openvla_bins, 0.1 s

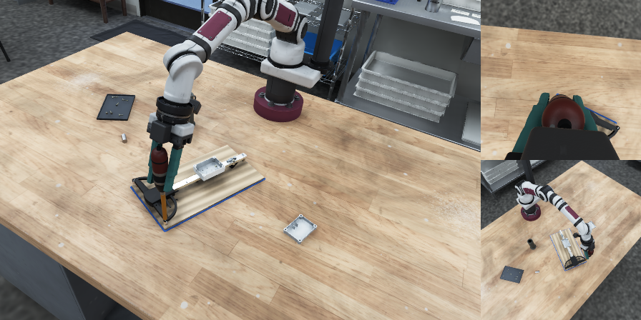R -165 44 740, -25 89 37, -86 -38 33, 32. Camera 1448, 8 -75 -66

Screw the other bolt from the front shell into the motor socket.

128 127 127 128 128 128 0
